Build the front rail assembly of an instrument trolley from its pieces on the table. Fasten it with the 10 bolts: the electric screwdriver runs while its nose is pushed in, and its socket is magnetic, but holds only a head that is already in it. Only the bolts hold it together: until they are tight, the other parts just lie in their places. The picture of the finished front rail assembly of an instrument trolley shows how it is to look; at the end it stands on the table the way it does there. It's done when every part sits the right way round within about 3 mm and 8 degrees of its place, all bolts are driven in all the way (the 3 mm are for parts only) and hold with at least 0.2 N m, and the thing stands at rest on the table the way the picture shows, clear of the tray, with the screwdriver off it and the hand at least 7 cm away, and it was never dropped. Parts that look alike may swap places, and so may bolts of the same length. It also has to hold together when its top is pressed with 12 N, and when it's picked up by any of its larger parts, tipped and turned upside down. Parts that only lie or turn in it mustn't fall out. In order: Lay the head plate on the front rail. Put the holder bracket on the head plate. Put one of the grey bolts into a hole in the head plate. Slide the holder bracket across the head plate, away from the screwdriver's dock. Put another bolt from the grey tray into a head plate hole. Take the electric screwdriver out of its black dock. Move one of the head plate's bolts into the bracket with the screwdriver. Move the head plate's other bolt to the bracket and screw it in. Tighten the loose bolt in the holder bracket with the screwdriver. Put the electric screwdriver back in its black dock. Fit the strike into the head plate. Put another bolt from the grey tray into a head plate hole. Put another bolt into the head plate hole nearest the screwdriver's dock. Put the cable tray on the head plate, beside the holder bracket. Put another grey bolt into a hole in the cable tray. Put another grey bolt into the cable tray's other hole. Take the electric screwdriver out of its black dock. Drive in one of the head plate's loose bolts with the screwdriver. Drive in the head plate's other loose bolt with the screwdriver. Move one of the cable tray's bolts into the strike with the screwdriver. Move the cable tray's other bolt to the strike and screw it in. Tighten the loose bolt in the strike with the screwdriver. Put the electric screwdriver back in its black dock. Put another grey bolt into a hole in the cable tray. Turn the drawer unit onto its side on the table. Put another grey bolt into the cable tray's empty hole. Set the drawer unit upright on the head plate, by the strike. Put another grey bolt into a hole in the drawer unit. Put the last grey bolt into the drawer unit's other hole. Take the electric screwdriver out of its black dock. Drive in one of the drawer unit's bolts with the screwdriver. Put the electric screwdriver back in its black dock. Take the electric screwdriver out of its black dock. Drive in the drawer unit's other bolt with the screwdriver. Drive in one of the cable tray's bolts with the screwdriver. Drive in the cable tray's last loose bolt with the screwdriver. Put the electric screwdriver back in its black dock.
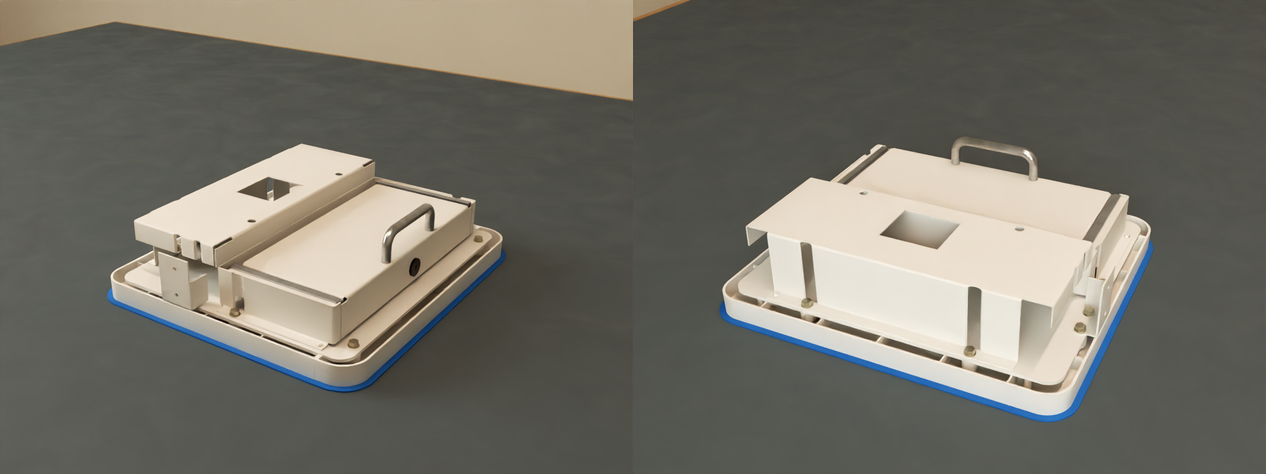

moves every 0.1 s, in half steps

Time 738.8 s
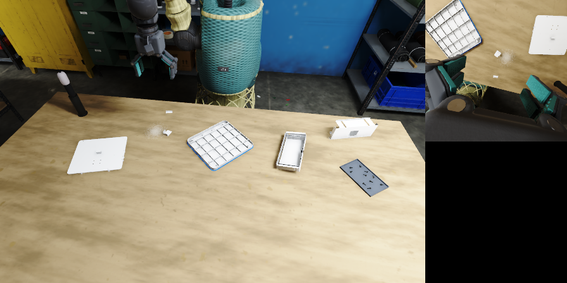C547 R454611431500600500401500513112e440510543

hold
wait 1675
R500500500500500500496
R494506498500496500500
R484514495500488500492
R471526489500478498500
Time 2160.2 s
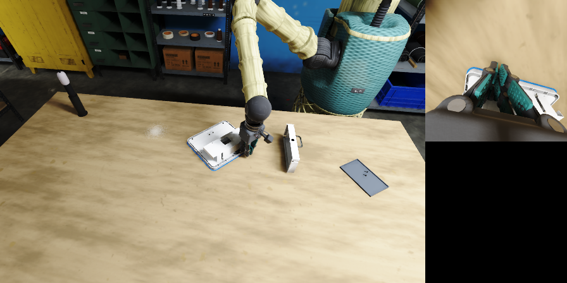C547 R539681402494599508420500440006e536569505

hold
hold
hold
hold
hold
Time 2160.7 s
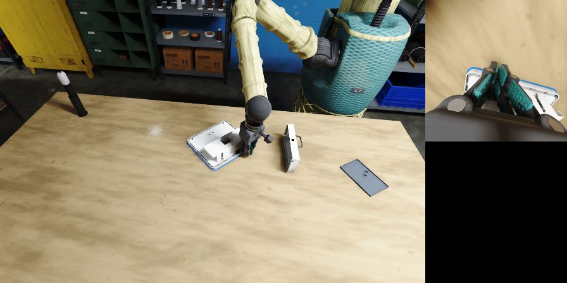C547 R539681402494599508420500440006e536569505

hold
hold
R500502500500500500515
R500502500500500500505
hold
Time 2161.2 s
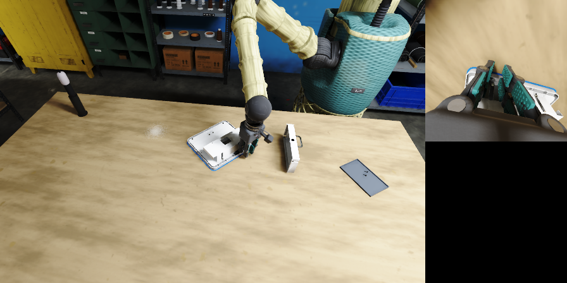C547 R539680402494599508420500440017e536569505

hold
hold
hold
hold
hold
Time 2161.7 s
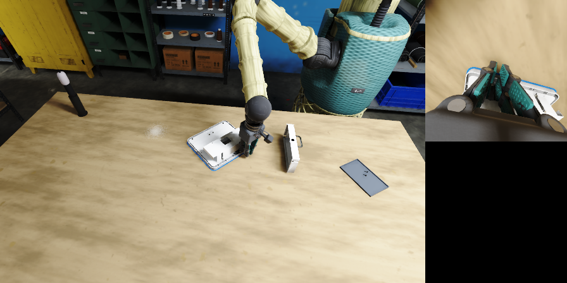C547 R539681402494599508420500440011e536569505

hold
hold
hold
hold
hold
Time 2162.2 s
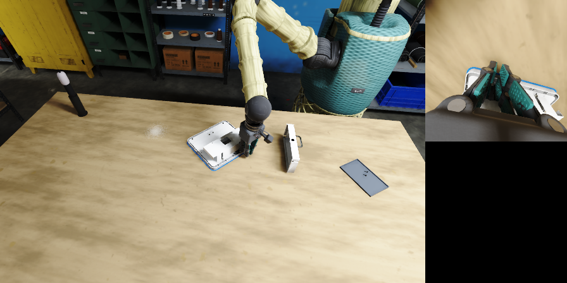C547 R539681402494599508420500440011e536569505

hold
hold
hold
hold
hold
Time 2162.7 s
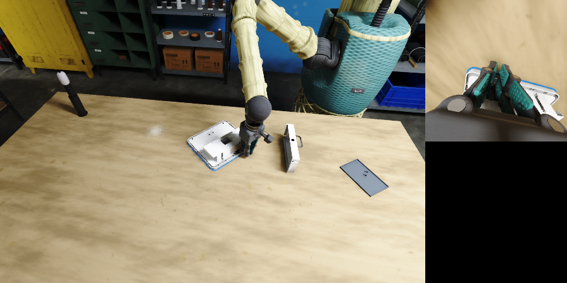C547 R539681402494599508420500440011e536569505

hold
hold
hold
hold
hold
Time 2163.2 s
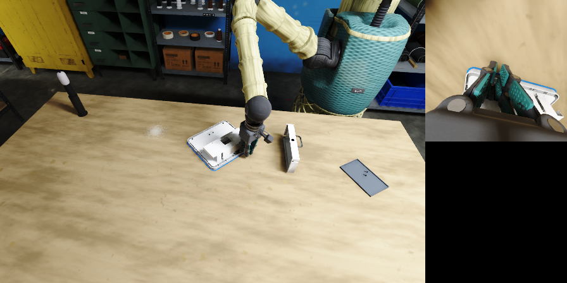C547 R539681402494599508420500440011e536569505

hold
hold
hold
hold
hold
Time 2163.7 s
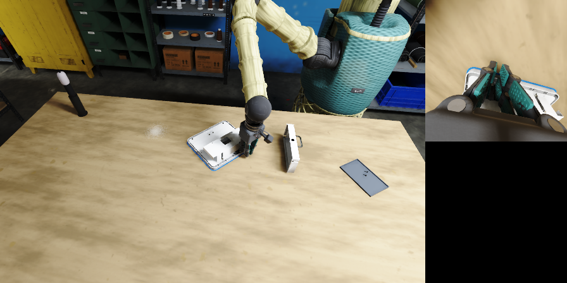C547 R539681402494599508420500440011e536569505

hold
hold
hold
hold
hold
hold
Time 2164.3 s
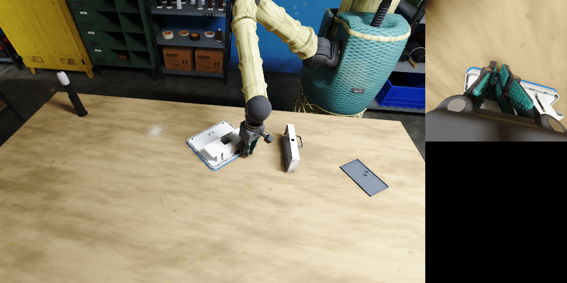C547 R539681402494599508420500440011e536569505

hold
hold
hold
hold
hold
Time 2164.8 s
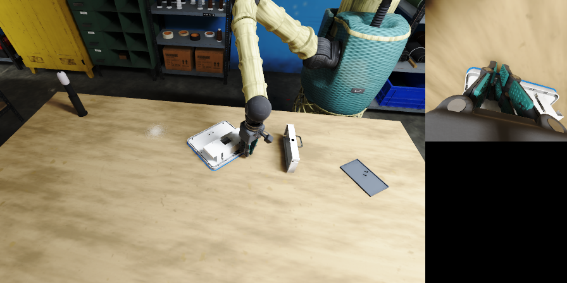C547 R539681402494599508420500440011e536569505

hold
hold
hold
hold
hold
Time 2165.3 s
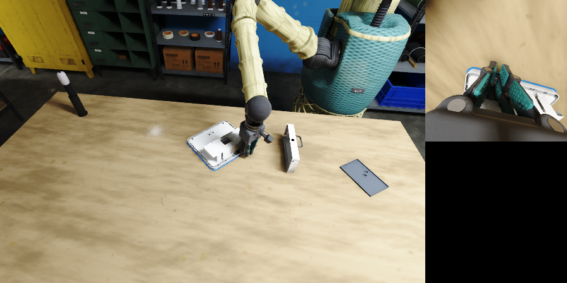C547 R539681402494599508420500440011e536569505

hold
hold
hold
hold
hold
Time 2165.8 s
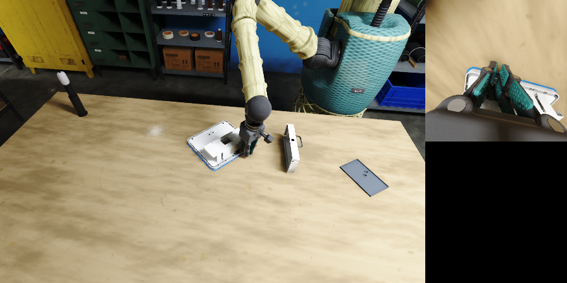C547 R539681402494599508420500440011e536569505

hold
hold
R502500500
R502492500
R502478498
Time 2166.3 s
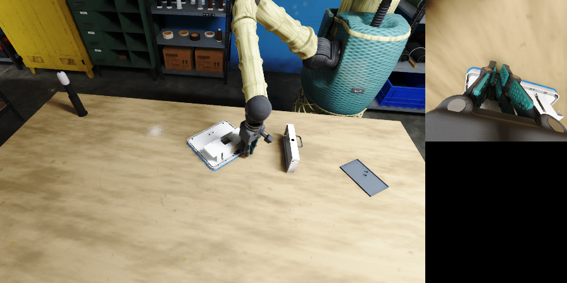C547 R539680402494599508420500440011e536569505

R504458496
R506442492498500504504e512480511
R513426489493500514500
R519414487489502524500e545438518
R525408485485502529500
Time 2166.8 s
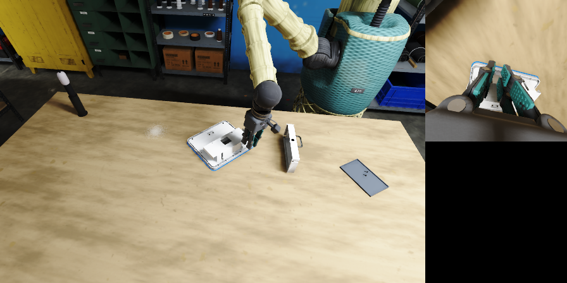C547 R541664399485599503420490440015e543560509

R523414483483502529500
R519436481483502529500e560440509
R519460481481502529505
R521478479479502529500
R523486479477502529500e565452485
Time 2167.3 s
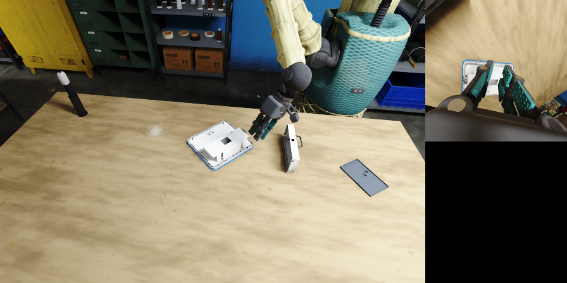C547 R547649394458590487426458447020e559544510

R525492481475502529500
R527498483475500527500e563460481
R531498487473498525500
R531500489471496525500e557472479
R535500490471496525505
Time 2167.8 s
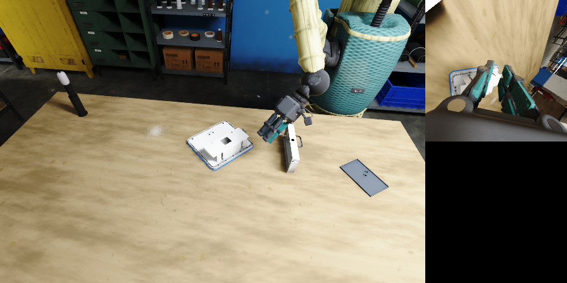C547 R554648390438571466441429461020e576533505

R539498490473496525503e541486472
R542496492473494525500
R544496496473494525500
R552498500475496527500
R560500503477500527505
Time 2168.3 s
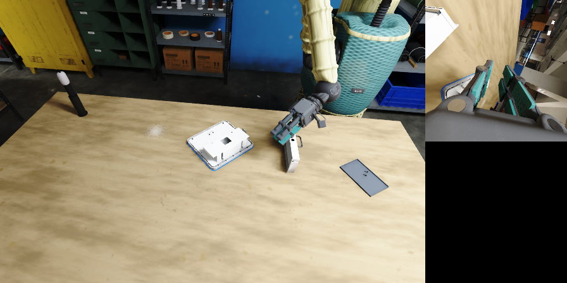C547 R566647389426543448461410479023e587531495

R568500505481508529500e574502417
R574498509485516529500
R569500513491522526500
R563502519495528522500
R557504523497534520500e596520420
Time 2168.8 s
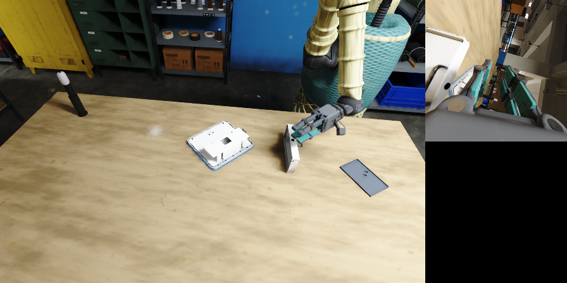C547 R584647392412518456483402495028e613532473

R555508521499536516504
R551522520501538514500
R549536522501538512500
R547554518502538510500e556560415
R545566516502538508497
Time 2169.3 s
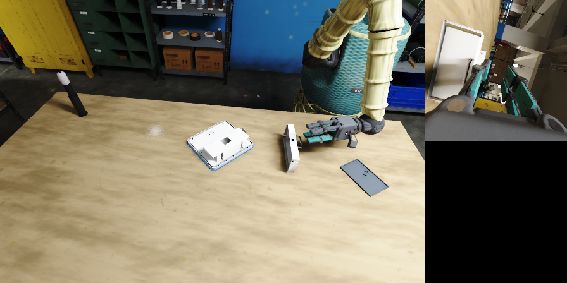C547 R598654398401505487495400500032e633542453

R539572520502538508500e582572420
R529564521502536508500e581564434
R507538516502524506500
R481518511
R480506507500504498500
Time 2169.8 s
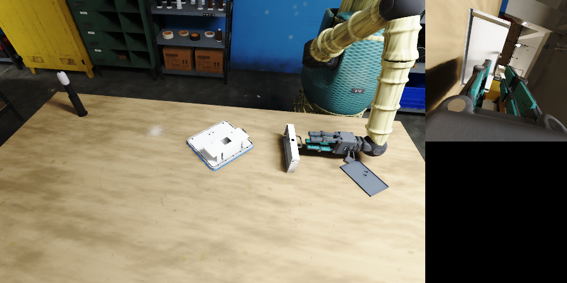C547 R601667402401499510501400499029e645556439

hold
hold
hold
hold
hold
hold
